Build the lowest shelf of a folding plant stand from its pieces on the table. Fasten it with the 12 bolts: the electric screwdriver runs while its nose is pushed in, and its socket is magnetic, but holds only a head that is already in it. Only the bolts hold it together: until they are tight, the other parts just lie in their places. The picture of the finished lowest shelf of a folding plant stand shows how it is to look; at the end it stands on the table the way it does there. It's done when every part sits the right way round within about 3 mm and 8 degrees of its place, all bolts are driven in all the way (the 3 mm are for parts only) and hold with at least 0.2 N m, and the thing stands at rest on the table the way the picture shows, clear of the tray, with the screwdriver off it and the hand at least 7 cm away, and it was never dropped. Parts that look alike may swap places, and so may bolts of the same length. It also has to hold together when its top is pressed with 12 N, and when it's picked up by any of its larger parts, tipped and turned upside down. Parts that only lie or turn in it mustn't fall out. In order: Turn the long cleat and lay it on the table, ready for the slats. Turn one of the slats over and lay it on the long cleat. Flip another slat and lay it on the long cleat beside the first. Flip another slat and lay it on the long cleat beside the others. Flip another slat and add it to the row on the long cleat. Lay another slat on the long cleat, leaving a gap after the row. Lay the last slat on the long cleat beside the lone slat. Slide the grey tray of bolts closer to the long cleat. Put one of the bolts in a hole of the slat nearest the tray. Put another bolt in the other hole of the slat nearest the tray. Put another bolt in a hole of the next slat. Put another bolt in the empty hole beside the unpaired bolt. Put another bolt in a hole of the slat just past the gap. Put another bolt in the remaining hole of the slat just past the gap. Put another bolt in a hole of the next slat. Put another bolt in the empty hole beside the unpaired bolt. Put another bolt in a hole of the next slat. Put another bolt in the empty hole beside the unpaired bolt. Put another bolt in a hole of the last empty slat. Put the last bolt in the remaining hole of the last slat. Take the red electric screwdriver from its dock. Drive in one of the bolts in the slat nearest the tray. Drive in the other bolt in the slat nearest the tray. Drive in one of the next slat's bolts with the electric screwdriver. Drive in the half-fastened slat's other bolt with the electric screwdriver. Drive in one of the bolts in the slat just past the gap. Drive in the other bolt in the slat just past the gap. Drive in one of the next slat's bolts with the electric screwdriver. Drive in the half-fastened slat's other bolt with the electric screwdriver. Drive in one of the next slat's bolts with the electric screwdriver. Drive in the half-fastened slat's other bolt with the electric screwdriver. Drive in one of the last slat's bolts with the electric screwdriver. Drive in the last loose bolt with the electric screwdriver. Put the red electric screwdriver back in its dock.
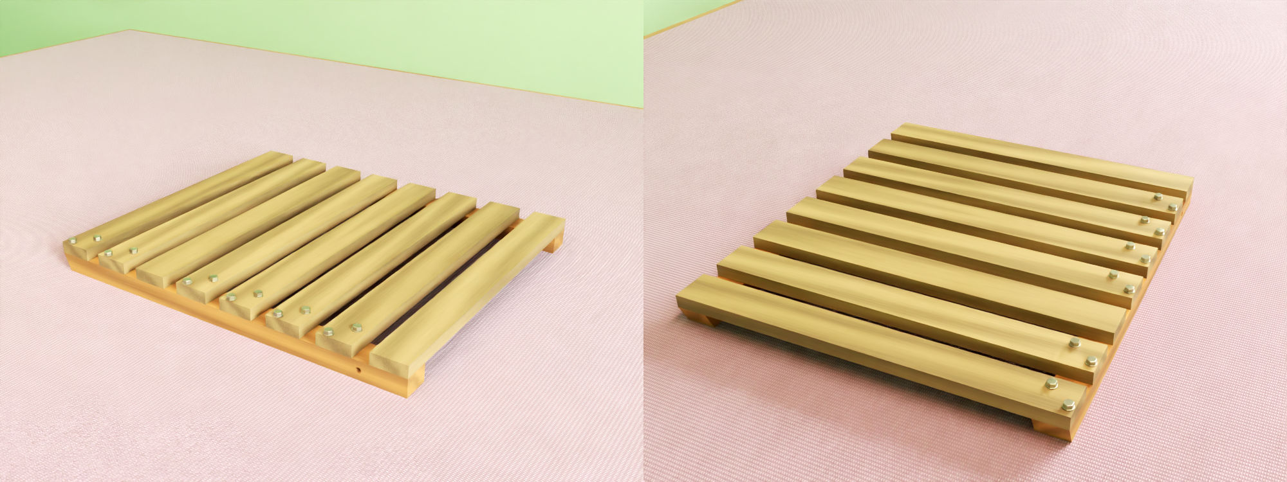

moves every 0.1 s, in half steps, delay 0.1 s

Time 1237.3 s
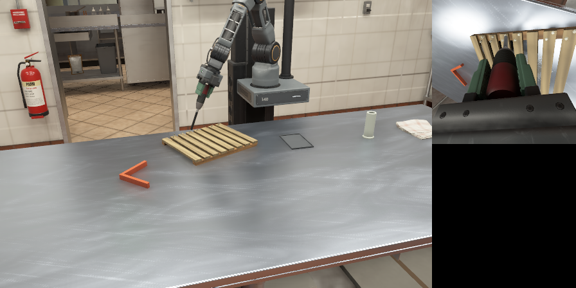C523 R483612652457590489574542553035e543510706

R461472469512502483500
R449478456517500477500
R440486445519500473500
R439490443518500474500
R443492445515500476500
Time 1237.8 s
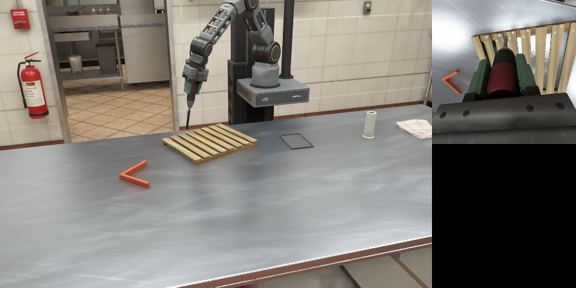C523 R471607642476597503580518557035e534517698

R452494454511500481500
R465496464509500488500
R477498477505500494500
R490496490
R496496498500500500500
